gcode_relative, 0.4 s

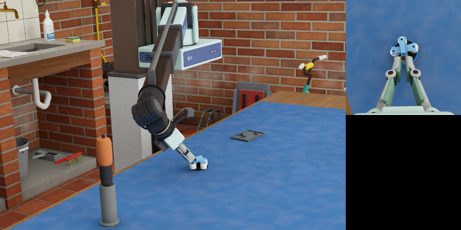R 555 -733 807, 18 63 -76, 89 -43 -15, 8. Base. Camera 1478 -2152 1379, -55 80 -25, 83 56 -4

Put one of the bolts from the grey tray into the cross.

G91 G1 X1.1 Y-0.2 Z-4.8 A0.0 B0.0 C0.0 S0.0
